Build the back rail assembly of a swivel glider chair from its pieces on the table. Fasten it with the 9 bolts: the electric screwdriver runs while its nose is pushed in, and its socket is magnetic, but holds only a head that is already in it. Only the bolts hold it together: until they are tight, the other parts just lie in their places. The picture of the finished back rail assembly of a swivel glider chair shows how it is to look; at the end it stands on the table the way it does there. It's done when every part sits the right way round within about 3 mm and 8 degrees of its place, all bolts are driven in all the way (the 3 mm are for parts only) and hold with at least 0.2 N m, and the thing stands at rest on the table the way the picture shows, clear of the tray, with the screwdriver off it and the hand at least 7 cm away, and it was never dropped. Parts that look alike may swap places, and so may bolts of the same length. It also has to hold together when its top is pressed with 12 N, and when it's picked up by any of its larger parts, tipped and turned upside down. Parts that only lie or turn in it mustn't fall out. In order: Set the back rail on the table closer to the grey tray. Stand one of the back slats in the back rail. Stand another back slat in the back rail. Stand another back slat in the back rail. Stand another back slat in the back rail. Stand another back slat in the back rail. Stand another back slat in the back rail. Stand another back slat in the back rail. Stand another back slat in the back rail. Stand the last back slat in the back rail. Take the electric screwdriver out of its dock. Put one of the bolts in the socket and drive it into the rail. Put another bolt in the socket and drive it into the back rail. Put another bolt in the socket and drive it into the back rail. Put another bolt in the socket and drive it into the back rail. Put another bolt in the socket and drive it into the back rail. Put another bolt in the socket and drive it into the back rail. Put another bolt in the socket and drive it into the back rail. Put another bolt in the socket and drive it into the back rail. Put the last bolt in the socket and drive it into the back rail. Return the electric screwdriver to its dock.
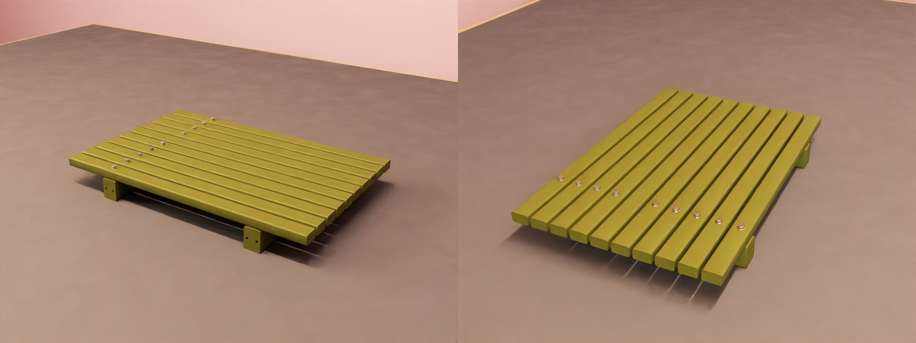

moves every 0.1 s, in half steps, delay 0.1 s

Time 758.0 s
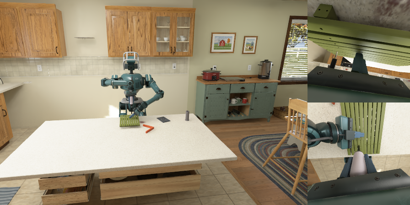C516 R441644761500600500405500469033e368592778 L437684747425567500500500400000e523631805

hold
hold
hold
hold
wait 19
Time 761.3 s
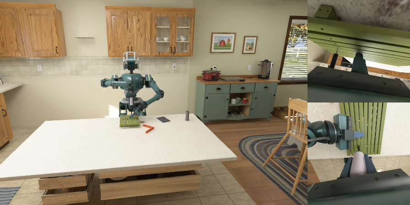C516 R441647762500600500405500469033e367593778 L437684747426567500500501400000e523631805

R498504501
R500504500
hold
R503502501
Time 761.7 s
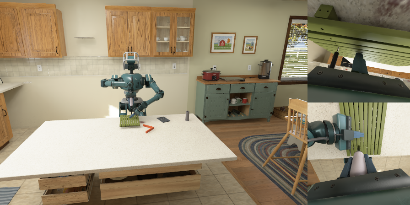C516 R441649762500600500405500469033e367594777 L437684747426567500500501400000e523631805

R505504502
R505504502
R503502501
R500502500
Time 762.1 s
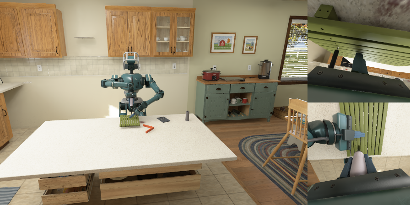C516 R442650762500600500405500469033e368594777 L437684747426567500500501400000e523631805

R500502500
R501502502
R501502502
R500498500
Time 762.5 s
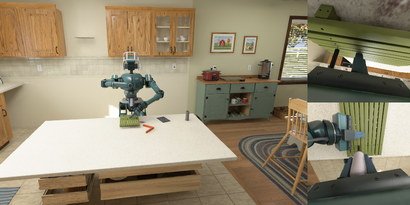C516 R442650762500600499405499469033e368594777 L437684747426567500500500400000e523631805

R500498500
hold
hold
hold
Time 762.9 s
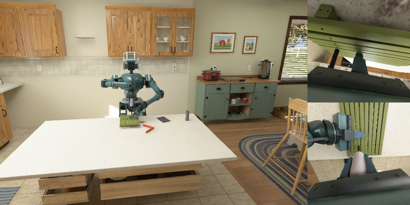C516 R442650762500600500405500469033e368594777 L437684747426567500500501400000e523631805

hold
hold
R500500500
R501500497
R504500498
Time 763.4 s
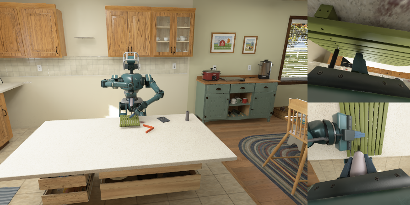C516 R442650762500600500405500469033e368595777 L437684747426567500500501400000e523631805

R505500502
R502502504
hold
R496502500
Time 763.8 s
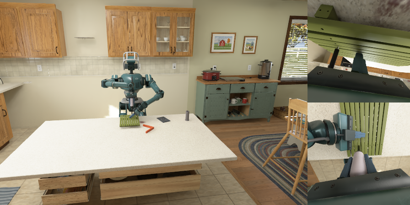C516 R442650762500600499405499469033e368594777 L437684747426567500500500400000e523631805

R495502498
R497502497
R498502496
hold
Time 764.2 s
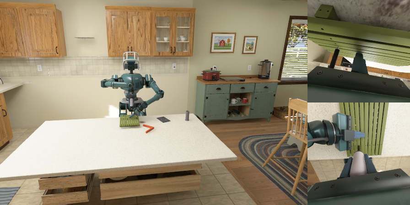C516 R441650762500600500405500469033e367595777 L437684747426567500500500400000e523631805

R502502499
R501502502
hold
hold
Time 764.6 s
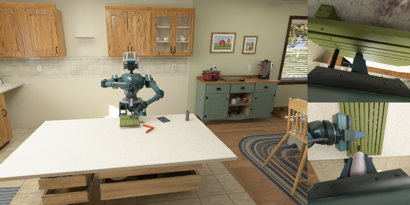C516 R442650762500600500405500469033e368595777 L437684747426567500500500400000e523631805

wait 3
R500504500
R500506500
R500508500
hold
R500506500
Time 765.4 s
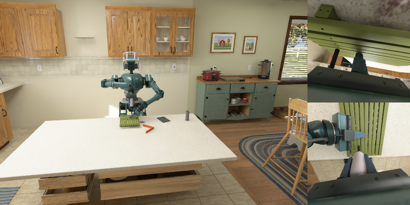C516 R442650762500600500405500469033e368595777 L437684747426567500500500400000e523631805

R500508500
hold
hold
hold
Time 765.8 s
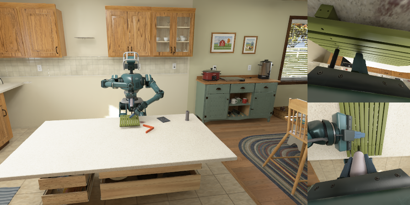C516 R442651762500600500405500469033e368595777 L437684747426567500500500400000e523631805

R500508500
hold
hold
R500508500
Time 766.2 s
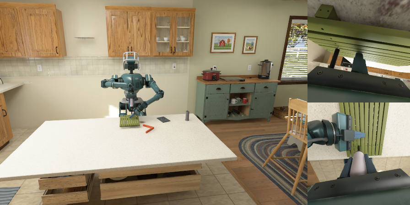C516 R442651762500600499405500469033e368595777 L437684747426567500500500400000e523631805

hold
hold
hold
R500508500
